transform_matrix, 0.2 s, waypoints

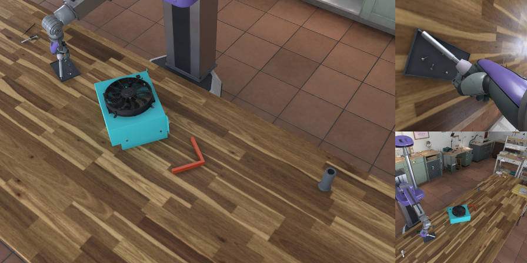R 596 -138 41, -61 18 -77, 45 -72 -52, 0, tips 36 63 103, 19 32 74, 6 29 74, -8 26 69, -19 29 64. Base. Camera 1492 1259 1344, -51 -37 -77, -59 81 0
matrix: 0.648 0.453 -0.612 0.596 0.670 -0.721 0.177 -0.138 -0.362 -0.525 -0.771 0.041; gripper: 0.000; thumb: 0.036 0.063 0.103; index: 0.019 0.032 0.074; middle: 0.006 0.029 0.074; ring: -0.008 0.026 0.069; little: -0.019 0.029 0.064
base: 0.000 0.000 0.000

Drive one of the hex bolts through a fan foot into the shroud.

matrix: 0.649 0.451 -0.613 0.595 0.668 -0.723 0.176 -0.139 -0.364 -0.524 -0.770 0.048; thumb: 0.034 0.065 0.102; index: 0.019 0.031 0.073; ring: -0.008 0.026 0.068; little: -0.017 0.029 0.057
